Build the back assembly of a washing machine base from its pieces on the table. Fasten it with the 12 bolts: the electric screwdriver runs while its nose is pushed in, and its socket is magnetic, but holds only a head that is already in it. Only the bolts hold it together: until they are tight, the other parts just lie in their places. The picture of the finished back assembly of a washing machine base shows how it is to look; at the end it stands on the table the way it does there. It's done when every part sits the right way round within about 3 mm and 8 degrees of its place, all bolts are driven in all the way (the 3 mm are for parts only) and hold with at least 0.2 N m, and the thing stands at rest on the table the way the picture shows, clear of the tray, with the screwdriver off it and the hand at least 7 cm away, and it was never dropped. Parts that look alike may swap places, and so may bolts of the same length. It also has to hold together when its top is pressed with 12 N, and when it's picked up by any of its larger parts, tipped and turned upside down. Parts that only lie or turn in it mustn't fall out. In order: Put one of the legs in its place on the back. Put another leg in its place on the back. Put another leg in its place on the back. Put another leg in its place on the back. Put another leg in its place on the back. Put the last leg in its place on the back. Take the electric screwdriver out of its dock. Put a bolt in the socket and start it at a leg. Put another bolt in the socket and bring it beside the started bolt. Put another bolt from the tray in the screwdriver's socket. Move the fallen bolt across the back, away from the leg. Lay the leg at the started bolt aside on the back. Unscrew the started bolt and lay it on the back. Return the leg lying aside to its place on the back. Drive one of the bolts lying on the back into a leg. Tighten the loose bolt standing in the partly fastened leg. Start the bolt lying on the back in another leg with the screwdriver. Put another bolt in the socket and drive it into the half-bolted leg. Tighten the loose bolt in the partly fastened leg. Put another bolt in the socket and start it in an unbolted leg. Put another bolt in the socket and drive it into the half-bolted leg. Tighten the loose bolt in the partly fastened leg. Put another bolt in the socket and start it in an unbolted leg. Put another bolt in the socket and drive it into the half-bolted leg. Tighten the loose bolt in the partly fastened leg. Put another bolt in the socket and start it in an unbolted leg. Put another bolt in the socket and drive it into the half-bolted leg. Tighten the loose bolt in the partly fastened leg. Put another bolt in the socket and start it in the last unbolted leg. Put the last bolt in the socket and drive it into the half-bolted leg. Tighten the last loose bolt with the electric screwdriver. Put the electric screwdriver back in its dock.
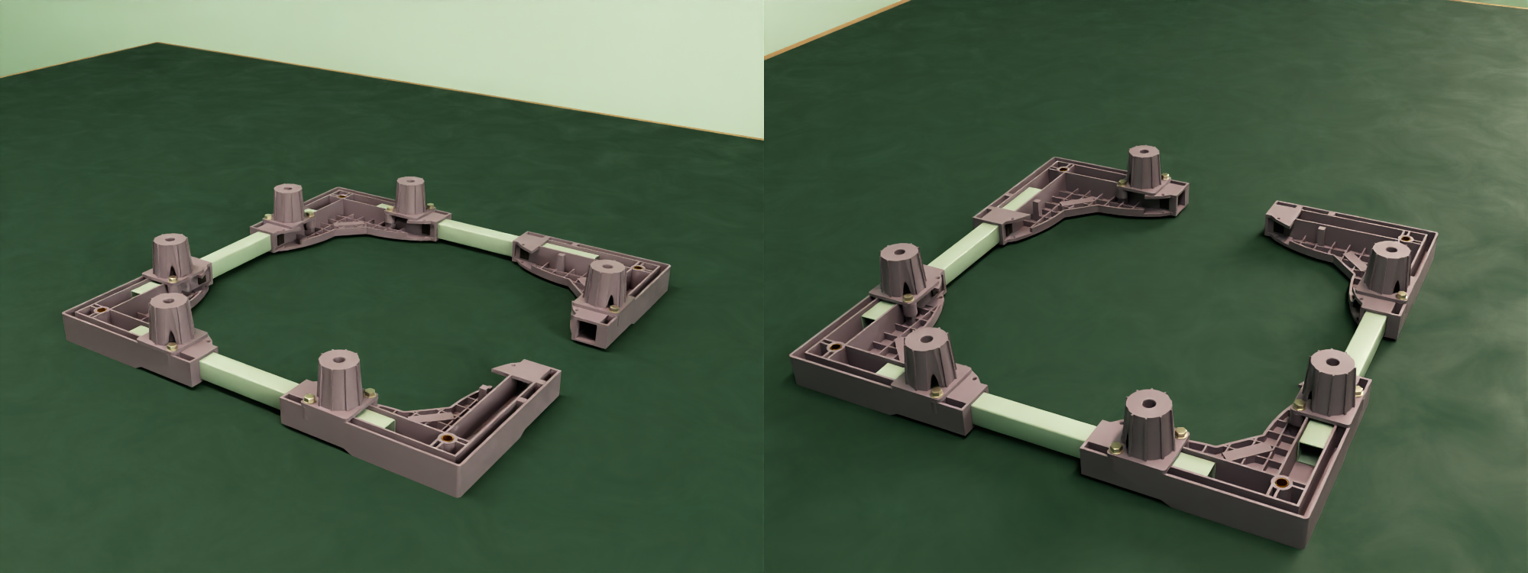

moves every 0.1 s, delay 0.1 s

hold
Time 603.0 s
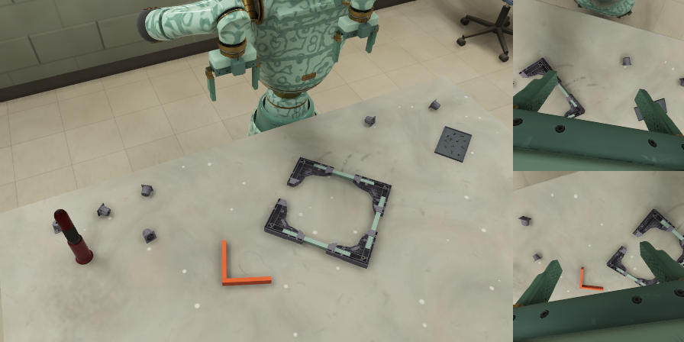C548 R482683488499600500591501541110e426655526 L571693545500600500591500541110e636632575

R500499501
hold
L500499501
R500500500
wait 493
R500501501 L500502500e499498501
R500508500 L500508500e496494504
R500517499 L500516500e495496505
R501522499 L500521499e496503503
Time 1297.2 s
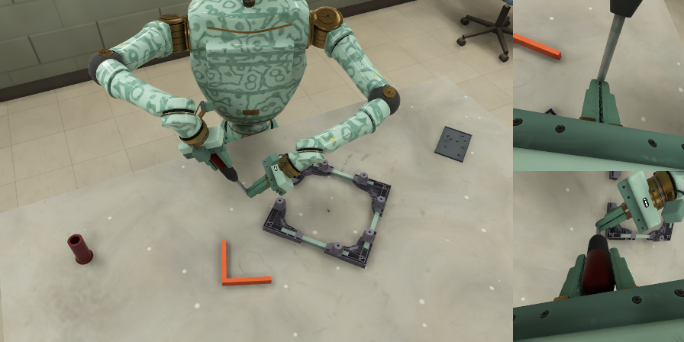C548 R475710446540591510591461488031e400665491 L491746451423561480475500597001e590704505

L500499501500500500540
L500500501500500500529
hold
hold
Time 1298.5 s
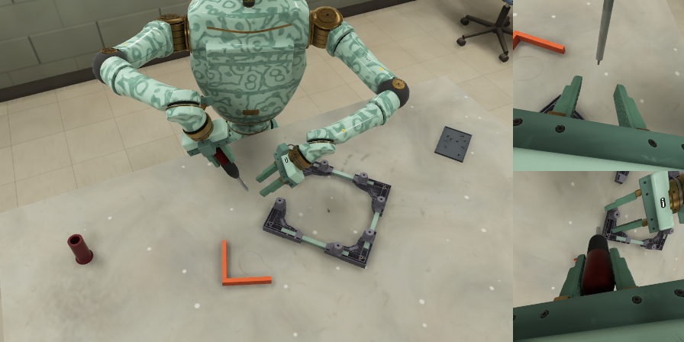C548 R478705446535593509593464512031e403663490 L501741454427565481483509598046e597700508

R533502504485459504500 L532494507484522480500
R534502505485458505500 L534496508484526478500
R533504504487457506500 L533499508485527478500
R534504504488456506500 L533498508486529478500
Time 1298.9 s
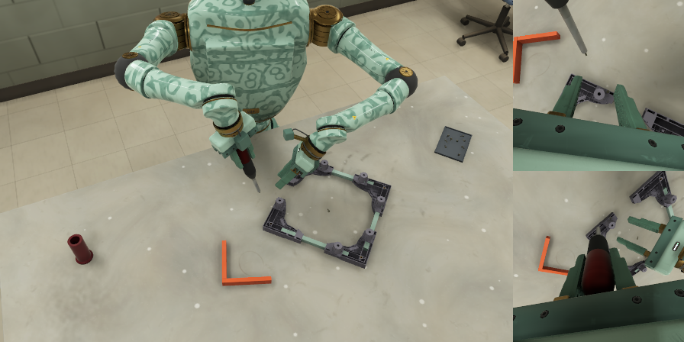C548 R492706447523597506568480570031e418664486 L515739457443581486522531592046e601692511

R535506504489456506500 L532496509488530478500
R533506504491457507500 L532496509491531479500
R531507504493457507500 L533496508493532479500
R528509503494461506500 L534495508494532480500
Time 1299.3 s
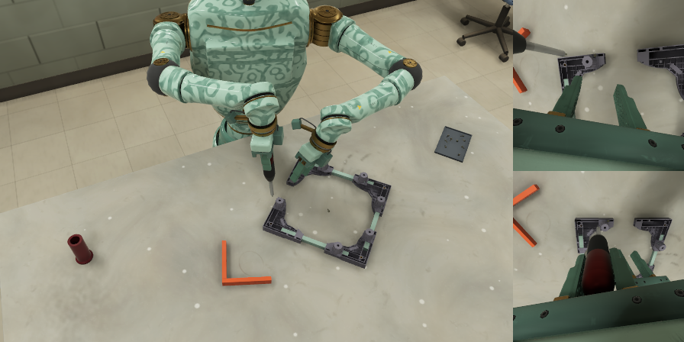C548 R506710449509600503510496599031e438667485 L529737460465594492569531566046e603685511

R524511503496467505500 L535494509496533480500
R516511503497478504500 L532494509499531482500
R508512502498488502500 L526494508501527484500
R503510501499495501500 L519496505501521488500
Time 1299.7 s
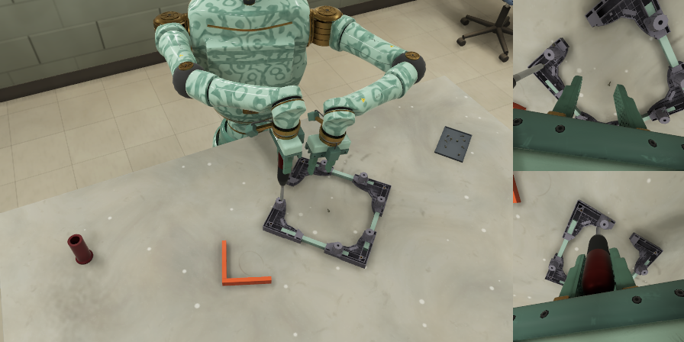C548 R515715450501600500467501594031e453672487 L544735463489599498596511525046e603680512

R501507501 L512497503501514492500
R500503501500500500500 L507499502501507496500
hold
hold
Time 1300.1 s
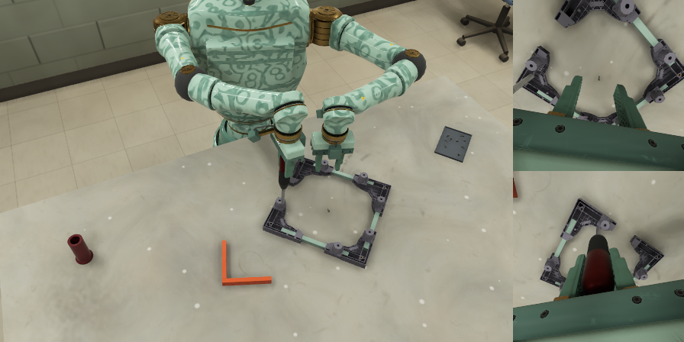C548 R516718450501600499464501593031e454674487 L548734464499600500600501507046e603678512

hold
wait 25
R500499501
R500501500
R500503500
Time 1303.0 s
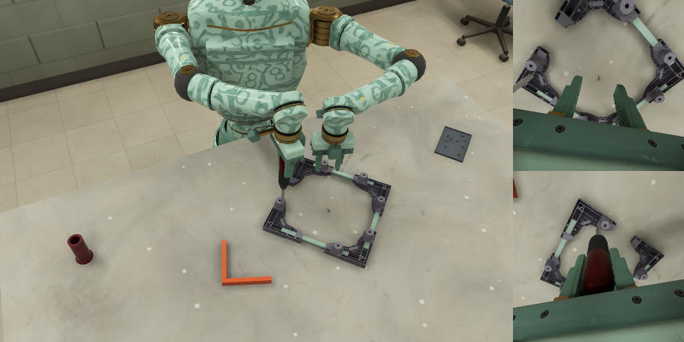C548 R516718450501600500465501593031e454674487 L548734464499600500600501507046e603678511

R499504501
R499504501
R500504501
R500503501
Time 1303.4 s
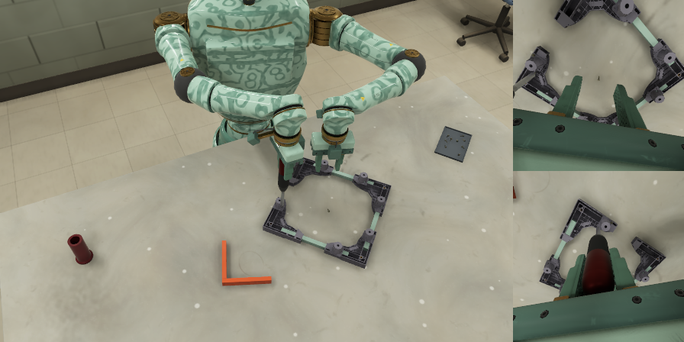C548 R516721449501600499465501594031e454675487 L548734464499600500600501507046e603678511

R499503501
R499503501
R500502501
R500502501
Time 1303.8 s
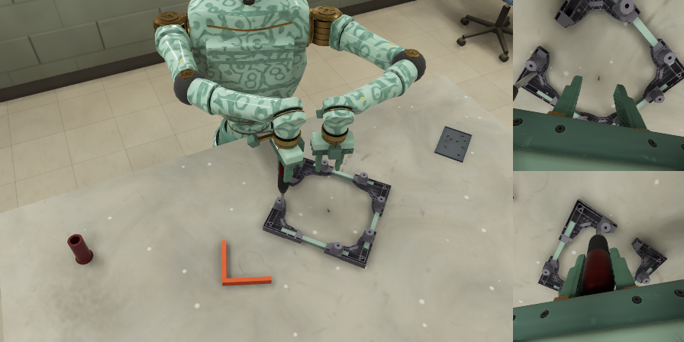C548 R516723450501600500465501594031e453677487 L548734464499600500600501507046e603678511

R500503501
R499504501
R499504501
R500503501
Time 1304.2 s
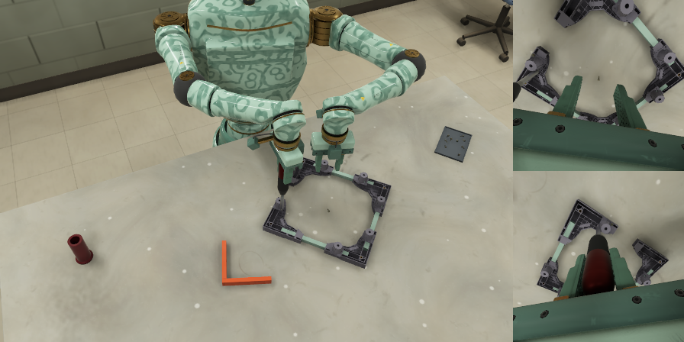C548 R516725450501600500465501593031e453678486 L548734464499600500600501507046e603678511

R500498501
hold
hold
hold
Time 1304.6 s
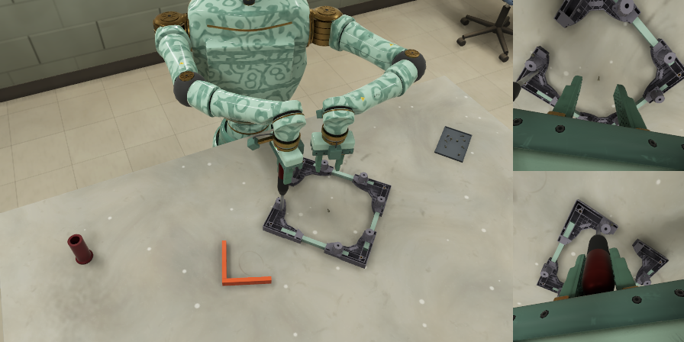C548 R516725450501600500465501593031e453678486 L548734464499600500600501507046e603678511

hold
hold
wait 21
R500499501
R501499501
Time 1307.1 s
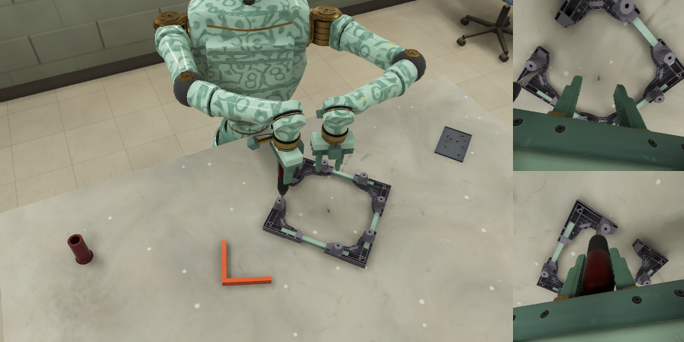C548 R516725450501600500465501593031e453678486 L548734464499600500600501507046e603678511

R500499501
hold
hold
R499500500
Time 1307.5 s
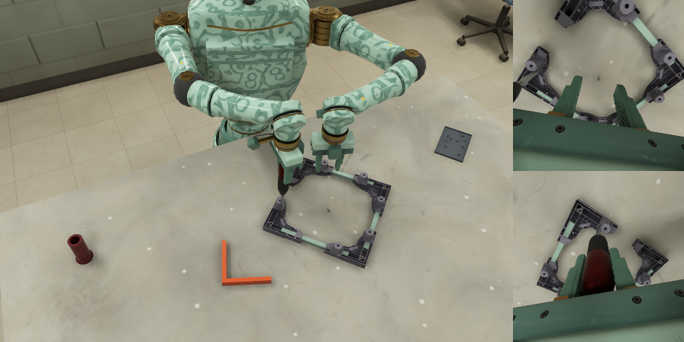C548 R516725450501600500465501593031e453678486 L548734464499600500600501507046e603678511

R500499500
hold
hold
R500499501
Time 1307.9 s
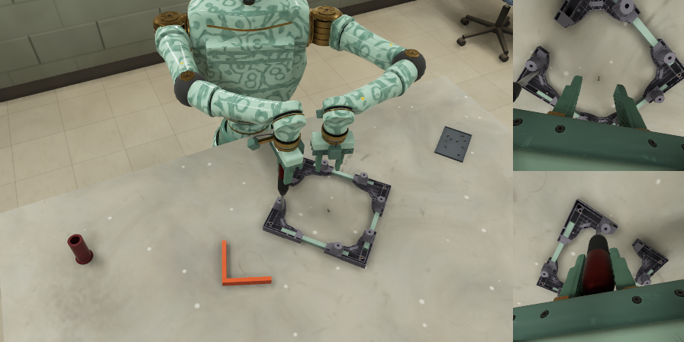C548 R516725450501600500465501593031e453678487 L548734464499600500600501507046e603678511

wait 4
R499499500
hold
R499499501
hold
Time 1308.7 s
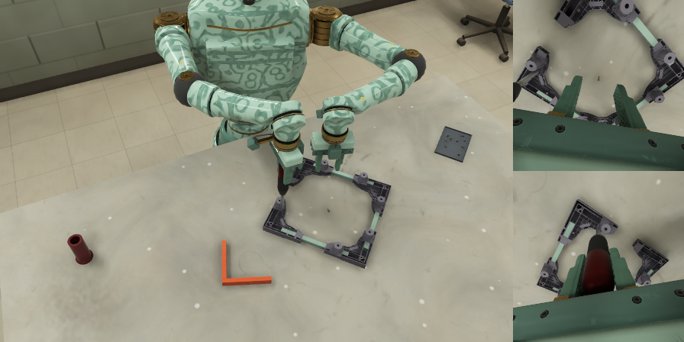C548 R516725450501600500465501593031e453678486 L548734464499600500600501507046e603678511

R499499501
hold
R499499500
R500499500
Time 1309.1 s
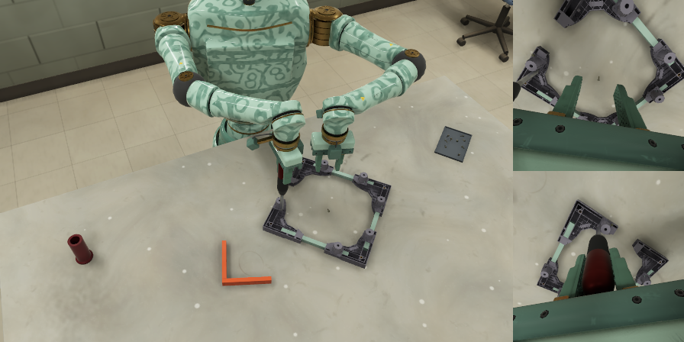C548 R515725450501600500465501594031e453678486 L548734464499600500600501507046e603678511

hold
R501499501
hold
R500498501
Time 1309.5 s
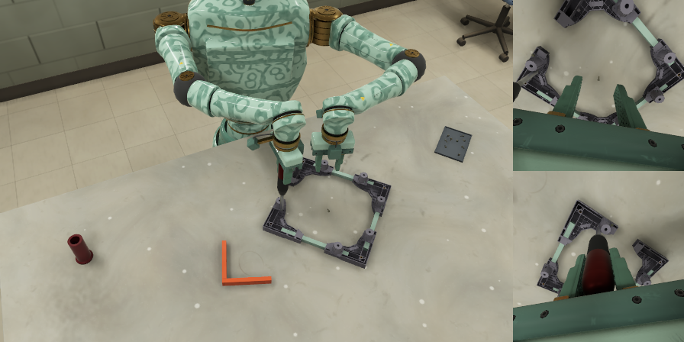C548 R515725450501600500464501593031e453678486 L548734464499600500600501507046e603678511

R499499501
hold
hold
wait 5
Re504514501
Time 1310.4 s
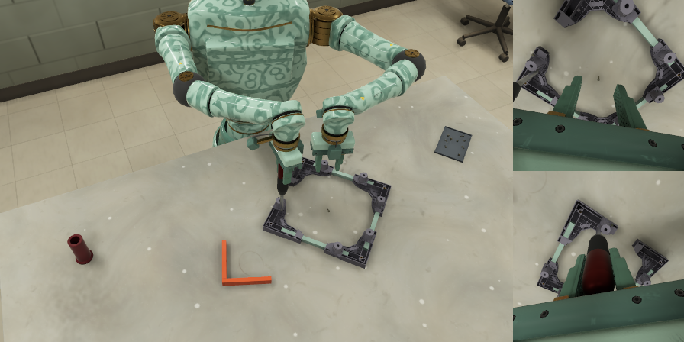C548 R515725450501600499465501593031e453678486 L548734464499600500600501507046e603678511

hold
hold
hold
hold
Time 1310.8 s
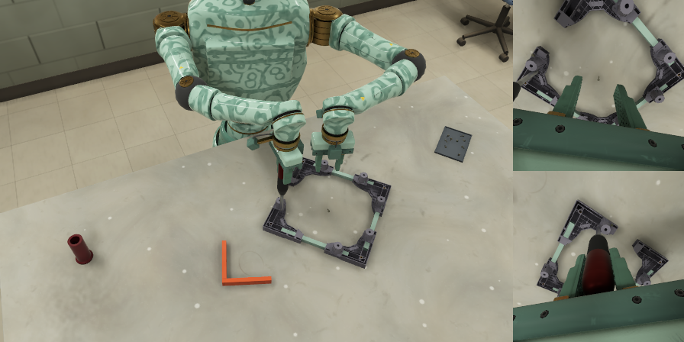C548 R515725450501600499464501593031e454682487 L548734464499600500600501507046e603678512

hold
hold
hold
hold
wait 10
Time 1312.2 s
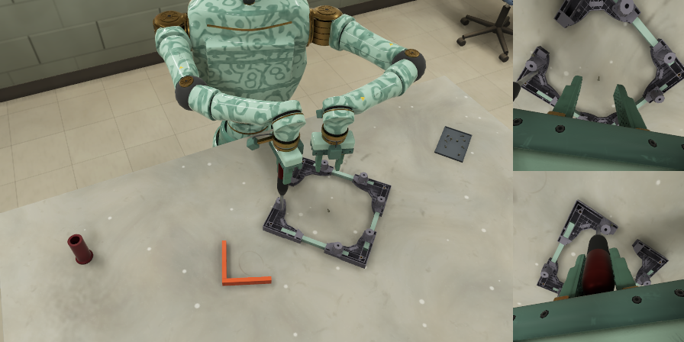C548 R515725450501600500465501593031e454682487 L548734464499600500600501507046e603678512

R501499501
R503498501
R503498502
hold
R499499502
